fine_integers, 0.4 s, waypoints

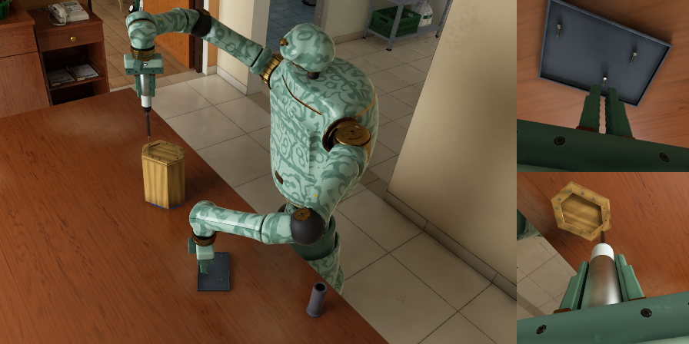R 556 -212 398, 0 0 -100, 99 -17 0, 31. L 513 227 39, -1 0 -100, 26 97 0, 8. Base. Camera 835 1080 1133, -38 -69 -62, -90 42 9
55566,-21201,39754,-24023,-20198,-19,3065,51349,22657,3892,-4041,-31100,-24,838,0,0,0

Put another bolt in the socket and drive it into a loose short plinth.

55527,-21188,39592,-24030,-20200,-20,0,51333,22630,3546,-4031,-31119,-9,969,0,0,0
